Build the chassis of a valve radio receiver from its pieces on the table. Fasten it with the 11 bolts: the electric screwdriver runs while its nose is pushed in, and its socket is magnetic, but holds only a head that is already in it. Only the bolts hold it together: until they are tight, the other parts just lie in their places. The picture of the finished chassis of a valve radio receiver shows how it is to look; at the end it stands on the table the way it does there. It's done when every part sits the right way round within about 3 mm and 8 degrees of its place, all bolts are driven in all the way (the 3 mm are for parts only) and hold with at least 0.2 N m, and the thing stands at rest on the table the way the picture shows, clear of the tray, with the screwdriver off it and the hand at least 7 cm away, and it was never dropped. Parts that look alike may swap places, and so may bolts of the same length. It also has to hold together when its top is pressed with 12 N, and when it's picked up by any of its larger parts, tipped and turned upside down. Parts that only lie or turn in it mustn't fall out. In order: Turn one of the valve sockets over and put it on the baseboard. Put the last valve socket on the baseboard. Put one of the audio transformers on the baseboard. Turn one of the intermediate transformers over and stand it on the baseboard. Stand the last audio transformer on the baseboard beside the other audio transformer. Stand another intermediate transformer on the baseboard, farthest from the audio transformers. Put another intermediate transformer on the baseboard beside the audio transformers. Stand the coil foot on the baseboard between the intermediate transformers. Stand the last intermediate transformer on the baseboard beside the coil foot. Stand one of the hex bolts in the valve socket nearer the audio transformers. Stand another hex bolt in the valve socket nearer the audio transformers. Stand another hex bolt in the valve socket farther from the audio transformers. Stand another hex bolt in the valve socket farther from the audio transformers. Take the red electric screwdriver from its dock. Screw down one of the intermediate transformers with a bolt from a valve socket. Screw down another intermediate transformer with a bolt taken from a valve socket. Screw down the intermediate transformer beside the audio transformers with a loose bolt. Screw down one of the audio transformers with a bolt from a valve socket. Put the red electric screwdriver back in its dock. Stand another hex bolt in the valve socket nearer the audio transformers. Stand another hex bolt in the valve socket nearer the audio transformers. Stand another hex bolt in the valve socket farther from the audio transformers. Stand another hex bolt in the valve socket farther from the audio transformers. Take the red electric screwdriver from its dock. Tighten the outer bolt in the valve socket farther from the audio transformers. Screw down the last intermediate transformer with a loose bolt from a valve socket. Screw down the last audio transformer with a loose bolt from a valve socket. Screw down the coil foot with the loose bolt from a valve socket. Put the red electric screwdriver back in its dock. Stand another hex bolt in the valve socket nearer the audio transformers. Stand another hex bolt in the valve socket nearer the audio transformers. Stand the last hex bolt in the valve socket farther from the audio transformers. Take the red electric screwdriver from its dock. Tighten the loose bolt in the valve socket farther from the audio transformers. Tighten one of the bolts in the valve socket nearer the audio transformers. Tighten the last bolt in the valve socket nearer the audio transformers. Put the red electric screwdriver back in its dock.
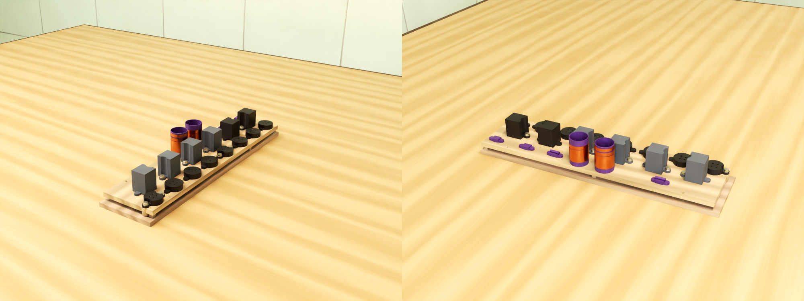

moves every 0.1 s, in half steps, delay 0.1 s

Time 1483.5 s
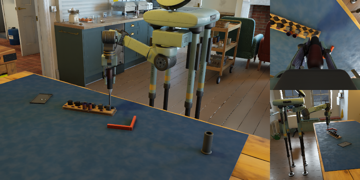C522 R468632607501600499600499508030e476587697

R501508498
R500506500
R501502502
R501502502
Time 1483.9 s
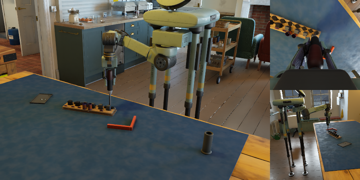C522 R468634607501600499600499508030e476588696

R501502502
R500504500
R500504500499488498500
R500504500499474498500
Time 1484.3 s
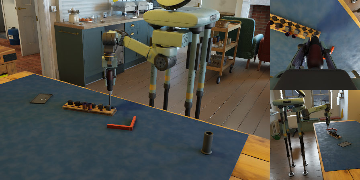C522 R468634607501600499600500509030e476588697

R500504500500466500500
R499504498500464500500
R499504498500464500500
R500504500500464500500
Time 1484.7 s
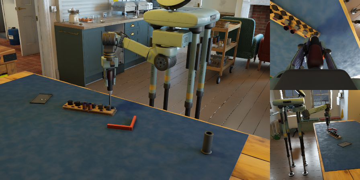C522 R468634607501600499595499533030e475591696

R500504500500464500500e501498502
R500504500500466500500e507480504
R500504500500466500500e505486503
R500504500500464500500
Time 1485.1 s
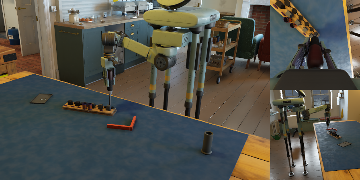C522 R468635607501600500583499556030e475590696

R500504500500464500500
R500504500499464498500
R500504500499466498500e500500500
R500504500500466500500e507480502
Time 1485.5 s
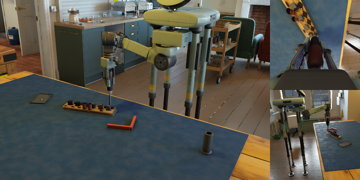C522 R468635607501600500565499576030e474592696

R500504500500464500500
R500504500500464500500e499504498
R500504500502466499500
R500504500500466500500
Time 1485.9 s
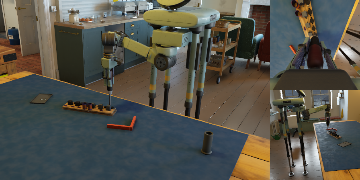C522 R468635607501600500544499590030e475590696

R500504500499464498500e498500499
R500504500501464498500e504480501
R502504499502476499500
hold
